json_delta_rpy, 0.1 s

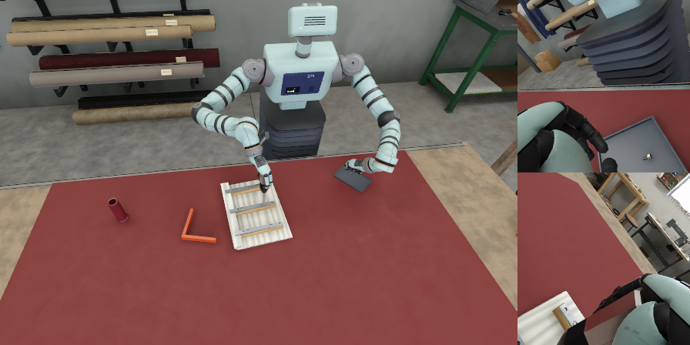R 605 -244 187, 3 4 -100, 94 34 4, 26, tips 6 19 104, 18 59 105, 4 58 105. L 490 174 57, -22 17 -96, 61 79 0, 2, tips 15 -29 91, 15 -51 92, 6 -37 62. Base. Camera 1255 -362 981, -66 10 -75, 13 99 1

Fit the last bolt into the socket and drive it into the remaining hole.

{"right": {"grip": 0.35, "thumb": {"thumb_x": 0.2, "thumb_y": -1.4, "thumb_z": 0.1}, "index": {"index_x": 0.2, "index_y": 1.7, "index_z": 0.1}, "middle": {"middle_x": -0.1, "middle_y": 1.7, "middle_z": 0.1}}}
